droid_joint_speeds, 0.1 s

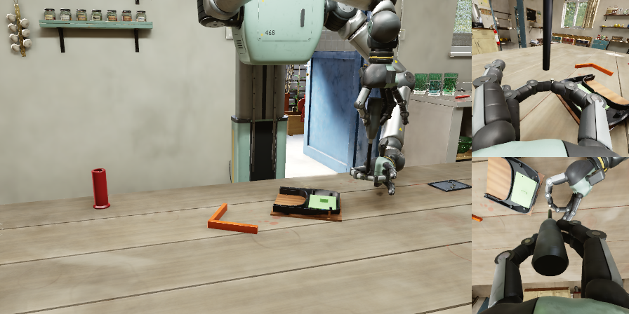R joints 105 -11 -118 64 -68 28 76, 569 84 1030, -2 0 -100, 0 100 0, 27, tips 0 -23 144, 23 18 146, 0 22 146, -23 78 145. L joints 26 41 -80 76 27 34 140, 546 85 859, 57 -82 0, -82 -57 0, 0, tips 0 9 129, 23 -78 145, 0 -5 131, -23 -78 145. Torso joints 827. Base. Camera 1482 -562 1211, -93 27 -26, 28 96 0

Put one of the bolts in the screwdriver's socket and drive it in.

[-0.01, 0.08, 0.07, 0.19, 0.00, -0.11, 0.09, 0.91, 0.000, 0.000, 0.000, 0.000, 0.000, 0.000, 0.000, 0.000, 0.000, 0.000, 0.000, 0.000, 0.00, 0.00, 0.00, 0.00, 0.00, -0.01, 0.00, 1.00, 0.000, 0.000, 0.000, 0.000, 0.000, 0.000, 0.000, 0.000, 0.000, 0.000, 0.000, 0.000, 0.000, 0.000, 0.000, 0.00]
